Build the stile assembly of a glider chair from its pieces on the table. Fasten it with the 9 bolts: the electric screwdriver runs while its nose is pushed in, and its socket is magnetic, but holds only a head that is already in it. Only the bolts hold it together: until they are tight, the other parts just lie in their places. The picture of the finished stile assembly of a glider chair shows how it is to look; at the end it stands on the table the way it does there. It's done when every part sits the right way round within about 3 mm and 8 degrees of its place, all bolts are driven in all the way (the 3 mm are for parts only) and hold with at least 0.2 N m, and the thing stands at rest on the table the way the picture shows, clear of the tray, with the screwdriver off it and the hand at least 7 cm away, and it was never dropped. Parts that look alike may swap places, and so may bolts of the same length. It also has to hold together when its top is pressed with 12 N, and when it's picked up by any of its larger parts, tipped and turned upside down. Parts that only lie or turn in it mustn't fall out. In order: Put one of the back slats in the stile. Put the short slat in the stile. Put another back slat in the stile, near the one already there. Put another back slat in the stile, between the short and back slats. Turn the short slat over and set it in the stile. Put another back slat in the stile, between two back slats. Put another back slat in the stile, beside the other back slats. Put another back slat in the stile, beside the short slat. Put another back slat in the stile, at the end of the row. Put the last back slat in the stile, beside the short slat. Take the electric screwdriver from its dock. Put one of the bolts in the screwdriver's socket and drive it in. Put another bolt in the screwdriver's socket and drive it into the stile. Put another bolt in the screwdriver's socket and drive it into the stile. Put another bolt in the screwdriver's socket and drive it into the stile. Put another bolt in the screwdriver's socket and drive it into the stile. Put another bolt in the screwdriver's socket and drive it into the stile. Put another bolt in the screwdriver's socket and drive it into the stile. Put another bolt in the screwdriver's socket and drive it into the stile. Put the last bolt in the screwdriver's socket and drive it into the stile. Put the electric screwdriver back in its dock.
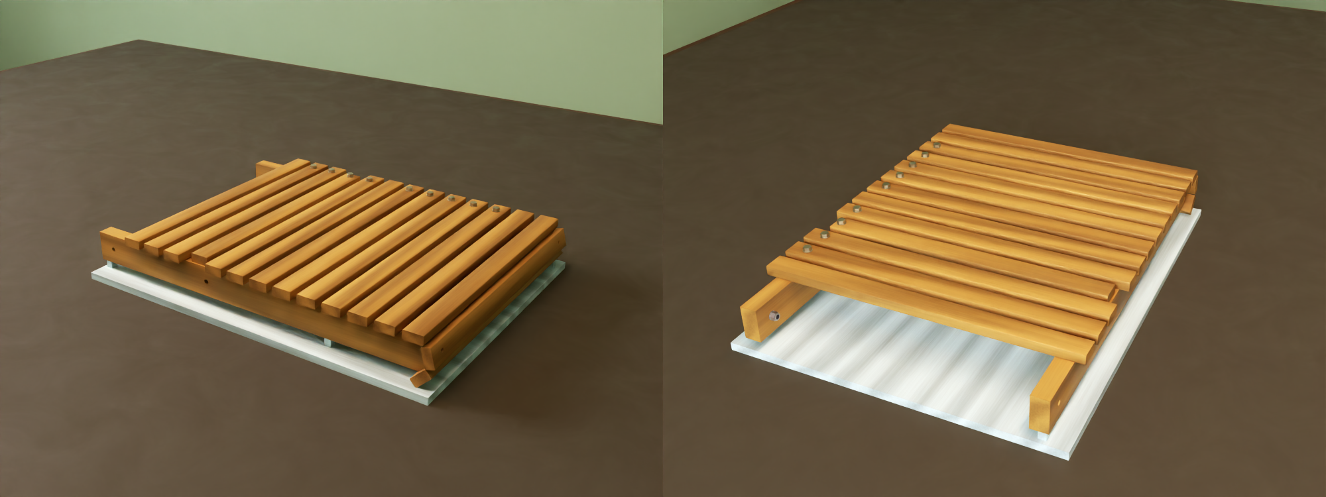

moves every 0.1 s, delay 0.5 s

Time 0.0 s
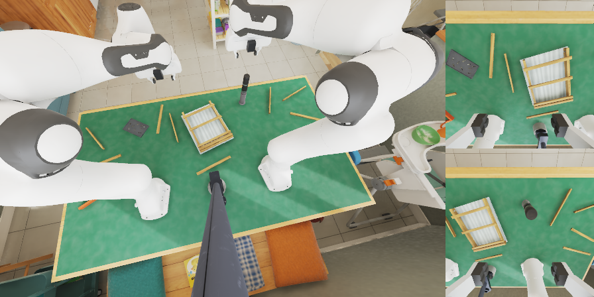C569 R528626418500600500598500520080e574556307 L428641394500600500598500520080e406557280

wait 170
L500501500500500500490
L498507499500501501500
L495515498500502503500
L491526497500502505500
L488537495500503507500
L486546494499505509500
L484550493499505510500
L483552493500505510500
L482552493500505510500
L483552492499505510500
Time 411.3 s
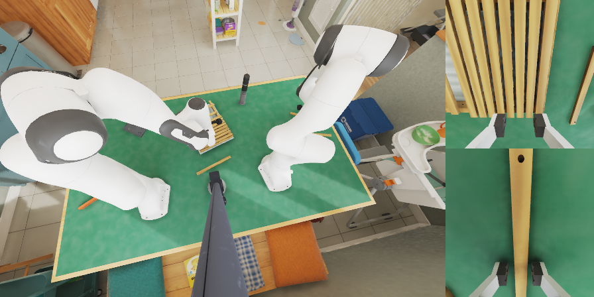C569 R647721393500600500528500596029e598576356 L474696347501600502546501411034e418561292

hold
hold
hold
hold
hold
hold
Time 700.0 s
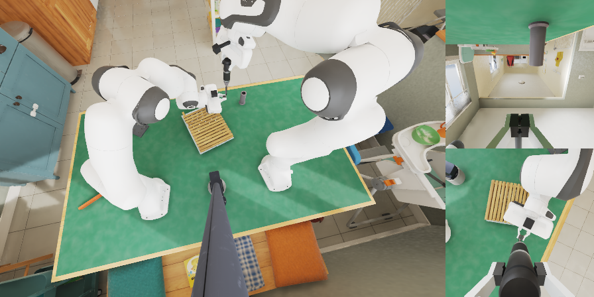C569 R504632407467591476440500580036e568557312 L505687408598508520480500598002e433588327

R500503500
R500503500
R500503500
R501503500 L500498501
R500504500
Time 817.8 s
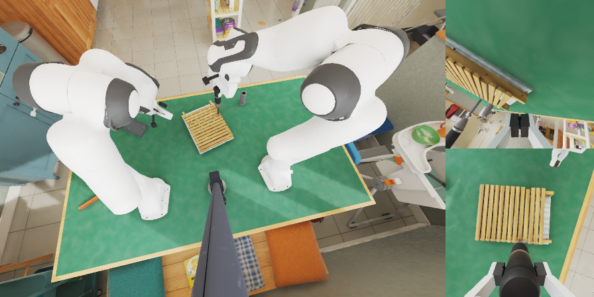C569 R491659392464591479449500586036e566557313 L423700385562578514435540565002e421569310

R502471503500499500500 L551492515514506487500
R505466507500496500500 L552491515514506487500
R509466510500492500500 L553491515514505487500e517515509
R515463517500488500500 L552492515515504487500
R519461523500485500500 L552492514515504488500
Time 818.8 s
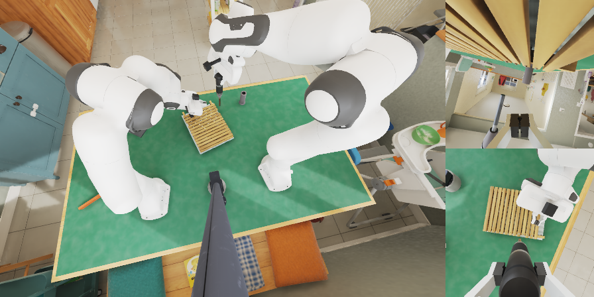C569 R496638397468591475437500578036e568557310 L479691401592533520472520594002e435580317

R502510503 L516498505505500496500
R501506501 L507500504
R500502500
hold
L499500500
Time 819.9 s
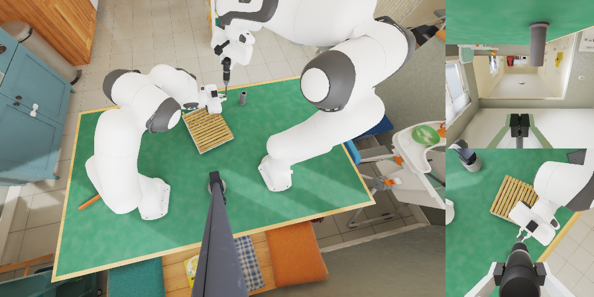C569 R503631406474591468422500563036e568557317 L505687408598508520480500598002e442590322

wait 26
R501501500
R501503501
R500504501
R500503501
R500502500
R500502500
R500503500
R500504500
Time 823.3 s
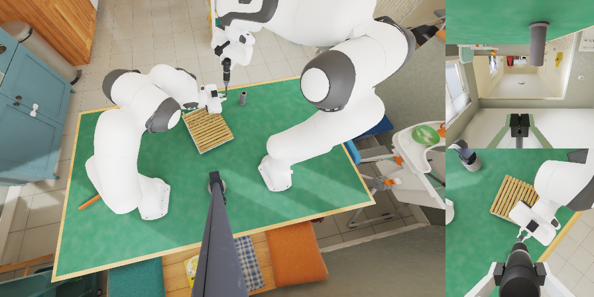C569 R504632407474591468422500563036e568558318 L505686408598508520480500598002e442590322

R501504500
R501504500
R500504500
R500504500
hold
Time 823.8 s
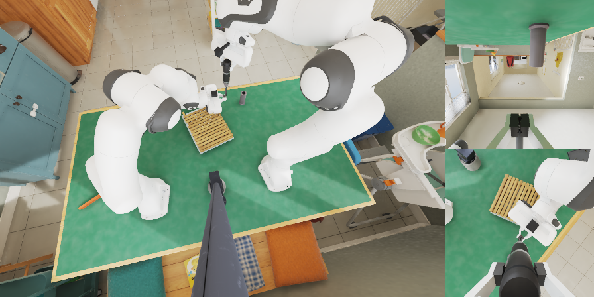C569 R504634407474591468423500563036e568558318 L505687408598509520480500598002e442590322

R500502499501500500500 L500498500501500499496
hold
L500498500
R500500500500502500500 L500498500500500500509
R500498500500504500500
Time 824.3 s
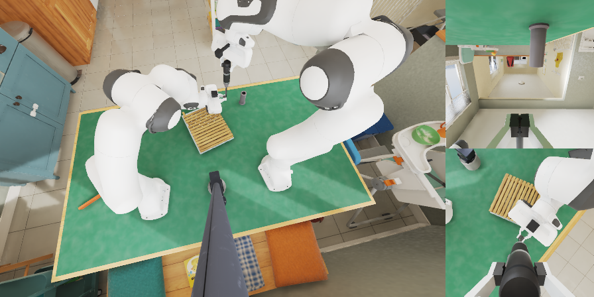C569 R504635407474591468422500563036e568558319 L505687408598509520480500598002e442590322

R500497500501506500500
R500498500500509500500
R500498500500512500500
R500498500500514500500
R499498501500514500500
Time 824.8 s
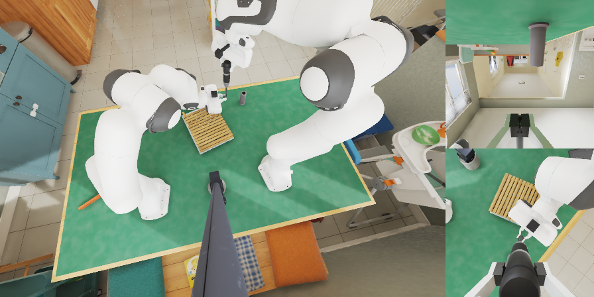C569 R504635407473591469423500564036e568558318 L505687408598508520480500598003e442590322

R500499501500514500500
R500499500500513500500
R500498500500511500500
R500499500500507500500
R500498500500505500500
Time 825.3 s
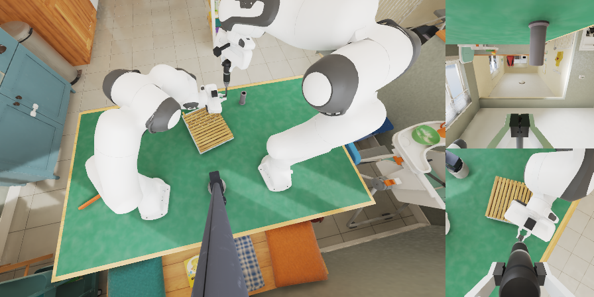C569 R504634407468591475438500579036e569557313 L505686408598508520480499598002e442590322

hold
hold
hold
hold
hold
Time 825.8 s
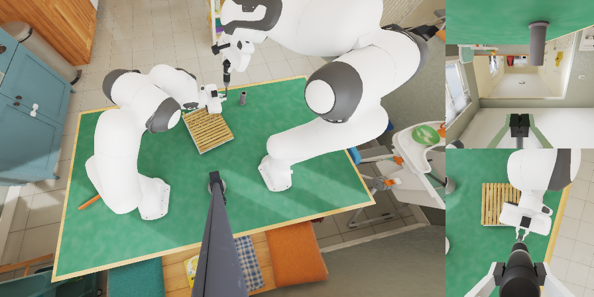C569 R504634407463591482455500589036e569557309 L505687408598508520480499598002e442590322

L500501500500500500515
L500501500500500500507
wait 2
R500498500
R500493500
R500488500
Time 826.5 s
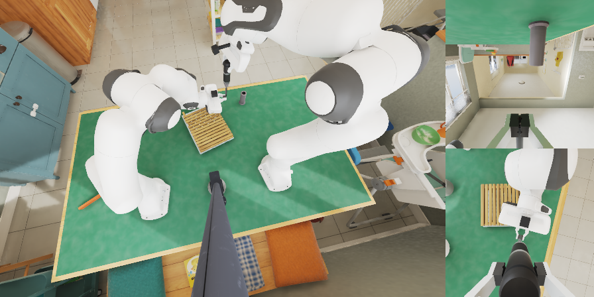C569 R503634407463591482456500590036e569557309 L505687408598508520480499598014e442590322

R501486501
R501489500
R501493500
R500497500
hold
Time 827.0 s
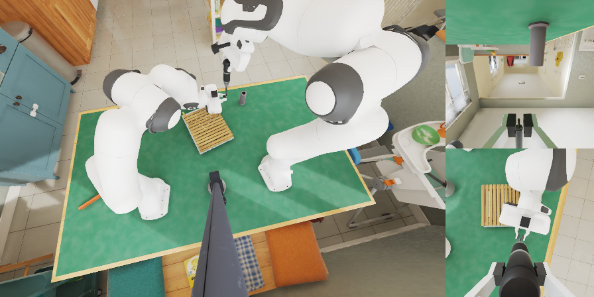C569 R503631407463591482456500590036e569557309 L505687408598508520480499598009e442590322

hold
hold
hold
hold
hold
hold
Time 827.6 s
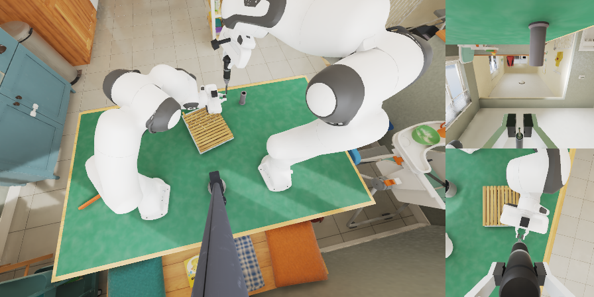C569 R504629407463591482456500590036e569557308 L505687408598508520480499598009e442590322

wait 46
L499500500
R499498497e497500495 L493499499
R498499492 L484498497500500500510e497495498
R494508483 L476495496503500503500
R492520474 L473492494507501506500
R489527467 L469488495511502509500
R489529465 L467487495513502512500
R490528466 L467486494514503513500
R492525470 L468486493515503513500e487480482
R494522479 L467487494515503513500
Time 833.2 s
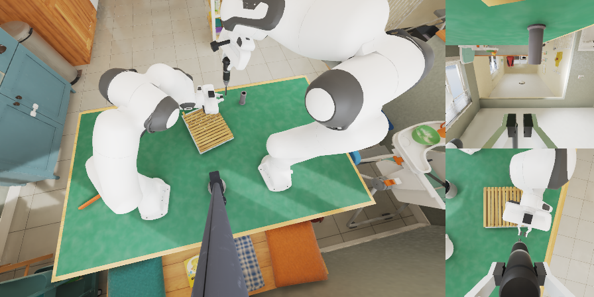C569 R502631402463591482456500590036e569557303 L498685406597510521480496598018e439586320

R496519487 L466488494514504513500
R499516494 L465490495513505514500
R500512498 L466491494513505514500
L467492494514505513500
R500500500 L466493495513506513500
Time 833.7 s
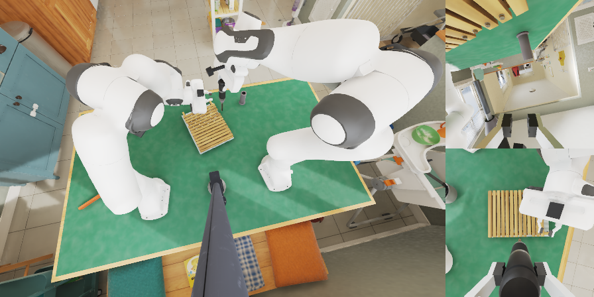C569 R497646385463591482456499590036e569558295 L480678403594525521487468594019e431575312

L466495495513507514500
L466496494513507514500
R500499500 L466497494512507513500
L466498494512508513500
L466500495512509514500
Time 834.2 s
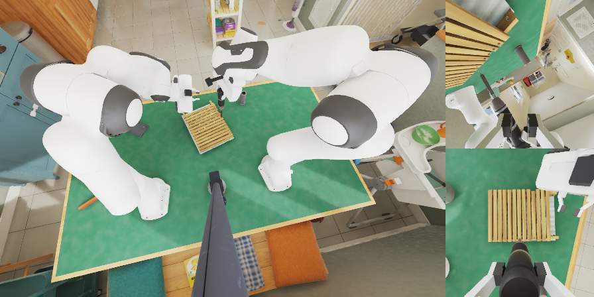C569 R496653383463591482456500590036e569558297 L462673400588541522505444583019e421567305

L466501495511509514500
L465502495511509514500
L466503494510509513500
L467505494510510513500
L465506495510510513500
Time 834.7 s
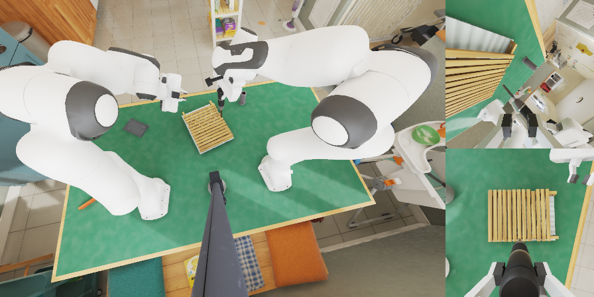C569 R496653383463591482456500590036e569558297 L444672397580556522531430565019e411562298

L465507494509511513500
L466508494509511513500
L466509494508511513500
L466511493507512513500
L466512493507512513500
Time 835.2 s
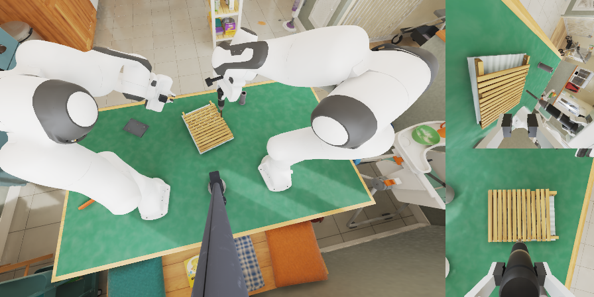C569 R496653383463591482456500590036e569558297 L426673394568570522558430543019e404560295

L466513494507512513500
L466514495507513513500e507502507
L466515494506513513500
L467516494505513513500
L466517494504513513500
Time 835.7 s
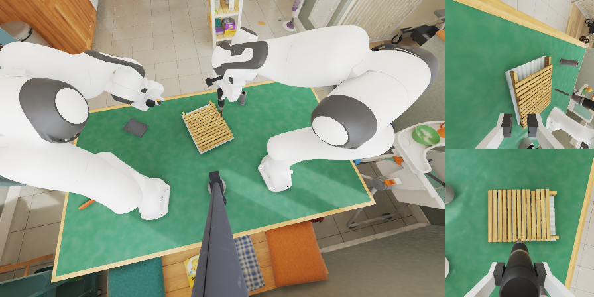C569 R496653383463591482456500590036e569558297 L408678390555581520579442517019e401560294

L467519494504514512500
L466520494504514512500
L466522494503514512500e516512524
L466522495503514512500
L466523494503514512500
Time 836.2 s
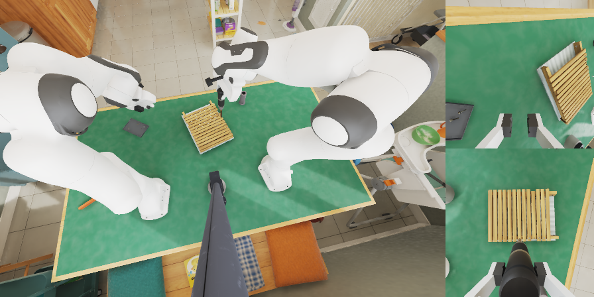C569 R496653383463591482456500590036e569558297 L390686387540590519592462489019e405562300

L466524494502513512500
L470522495502512511500
L475521495501510509500
L483521496501507507500
L491522498501504504500e505517520
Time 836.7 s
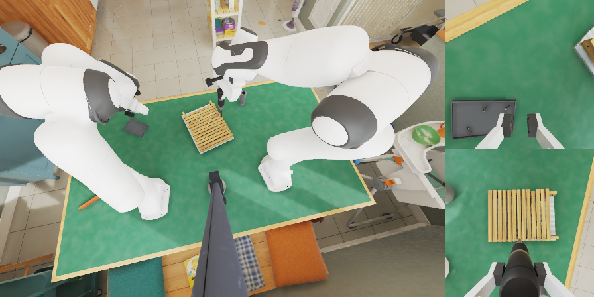C569 R496653383463591482456500590036e569558297 L371697384524596516591484462019e411568312

L496519499
L498515500
L499508501
hold
hold
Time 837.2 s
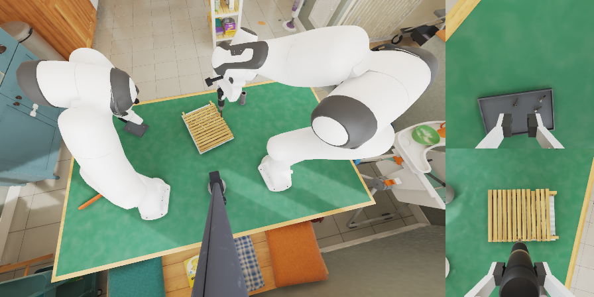C569 R496653383463591482456500590036e569558297 L358709382511598516583499445019e413577324

hold
hold
hold
hold
hold
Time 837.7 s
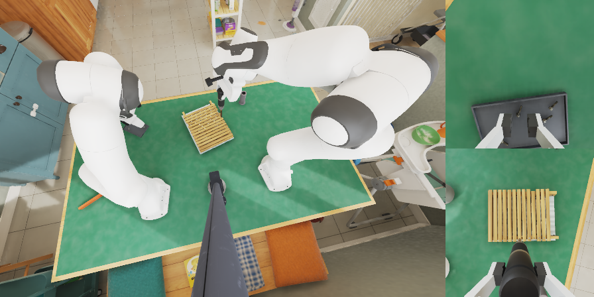C569 R496653383463591482456500590036e569558297 L358715382511598516583500445019e413580327

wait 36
L500500500500501500497
L500502500500503500509
L500504500500505500500
L500506499500507500497
L500507499500508500500
L499507500500506500500
L499506500500503500497
L500505500
L500504500
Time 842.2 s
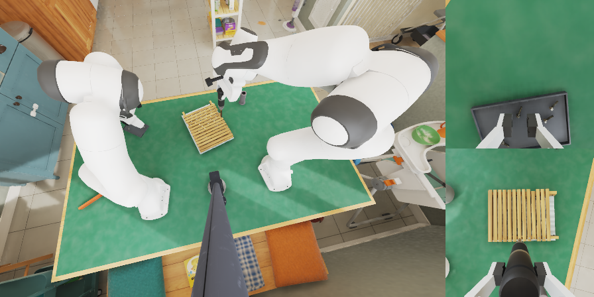C569 R496653383463591482456500590036e569558297 L358716381512598515580500440018e413581328

L500503500
L500502499
hold
L500500500
hold
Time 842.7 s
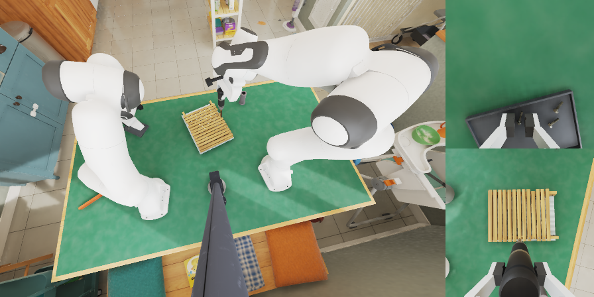C569 R496653383463591482456500590036e569558297 L357719381513598514575500434012e412583330

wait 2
L500500500500501500497
hold
L500500500500500500509
L500500500500499500497
hold
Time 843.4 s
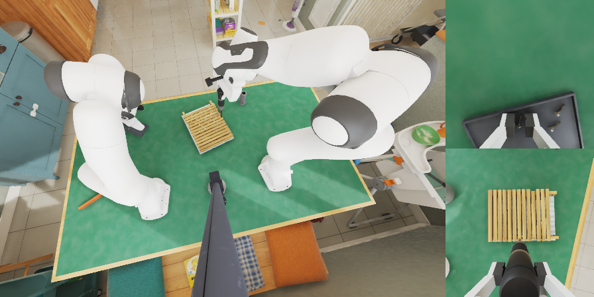C569 R496653383463591482456500590036e569558297 L357720381513598514575500434012e412583330

L500500500500500500497
L500500500500501500497
hold
L500500500500500500497
hold
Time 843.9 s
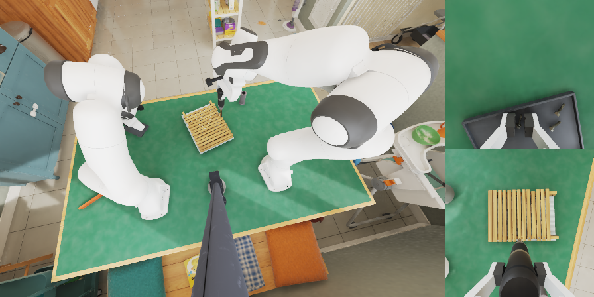C569 R496653383463591482456500590036e569558297 L357720381513598514575500434002e412583330

hold
hold
hold
hold
hold
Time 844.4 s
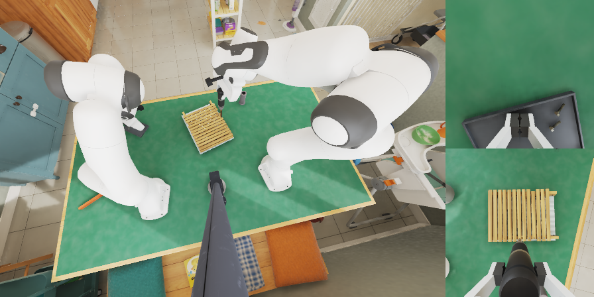C569 R496653383463591482456500590036e569558297 L357720381513598514575500434002e412583330

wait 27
R500500500
R500504500
R501507500
R501506500
R500504500
R500502500
R500501500
R500501500
R500502500
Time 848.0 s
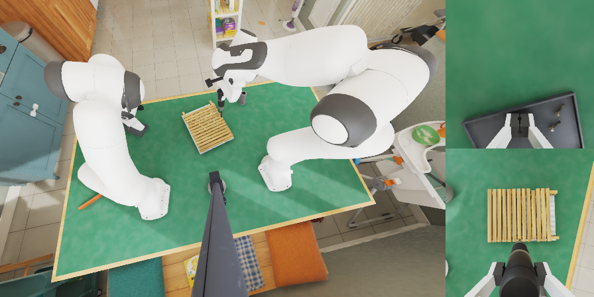C569 R496655383463591482456500590036e568557298 L357720381513598514575500434002e412583330

R500502500
R501501500
hold
R500499501
hold
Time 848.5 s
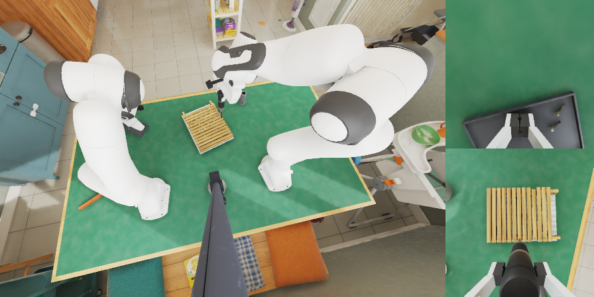C569 R496657383463591482456500590036e568557299 L357720381513598514575500434002e412583330

hold
hold
hold
hold
hold
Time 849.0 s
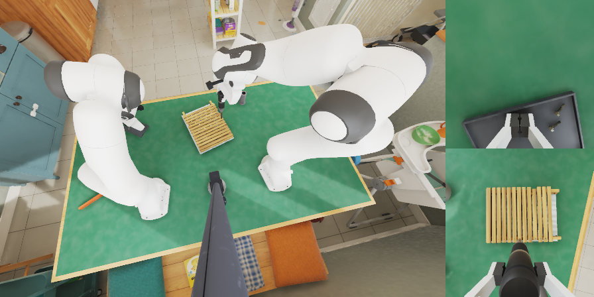C569 R496658383463591482456500590036e568557300 L357720381513598514575500434002e412583330

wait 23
R500500499
R500501499
hold
R500501500
hold
hold
R500499500
hold
hold
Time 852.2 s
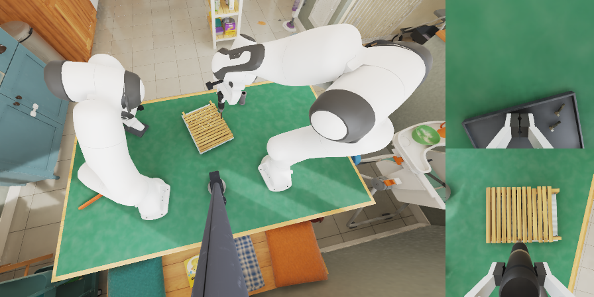C569 R496659383463591482456500590036e568557300 L357720381513598514575500434002e412583330

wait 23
R501500500
R501501501
R500502501
R500504500
hold
hold
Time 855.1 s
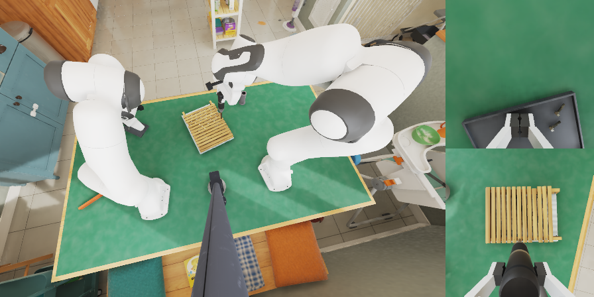C569 R496659383463591482456500590036e568557300 L357720381513598514575500434002e412583330

R500503500
hold
hold
hold
R500503499
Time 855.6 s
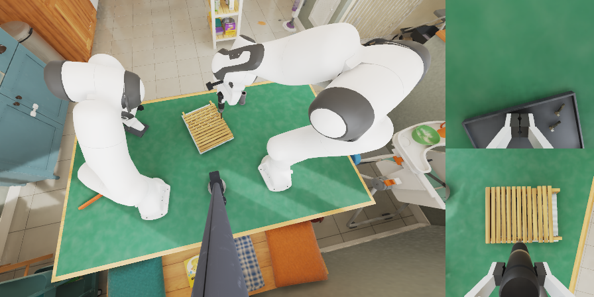C569 R496660383463591482456500590036e568557301 L357720381513598514575500434002e412583330

hold
hold
hold
R500503500
hold
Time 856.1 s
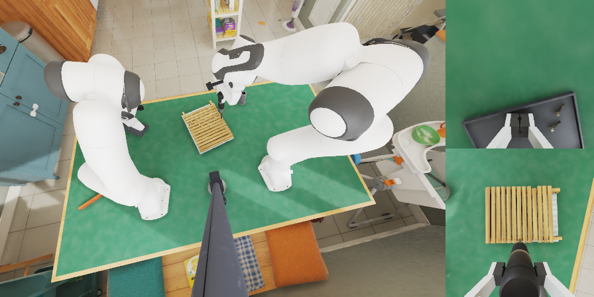C569 R496660383463591482456500590036e568557301 L357720381513598514575500434002e412583330

R500503499
R500503499
hold
hold
hold
